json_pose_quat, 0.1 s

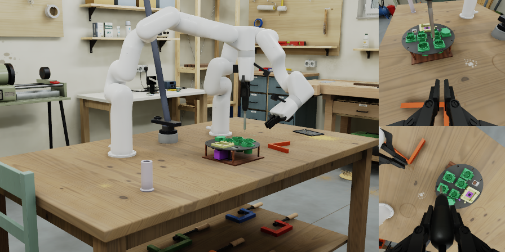R 426 79 284, 2 -1 -100, 45 -89 2, 31. L 445 250 123, -22 -81 -55, -97 26 0, 8. Camera 1681 -1496 498, -70 69 -18, 70 72 0
{"right": {"position": [0.426, 0.079, 0.284], "rotation": [0.006, 0.972, 0.233, 0.008], "gripper": 0.031}, "left": {"position": [0.445, 0.250, 0.123], "rotation": [0.376, 0.536, -0.698, 0.289], "gripper": 0.008}}

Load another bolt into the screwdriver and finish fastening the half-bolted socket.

{"right": {"position": [0.420, 0.057, 0.277], "gripper": 0.000}, "left": {"position": [0.440, 0.298, 0.126], "rotation": [0.327, 0.555, -0.723, 0.251], "gripper": 0.009}}
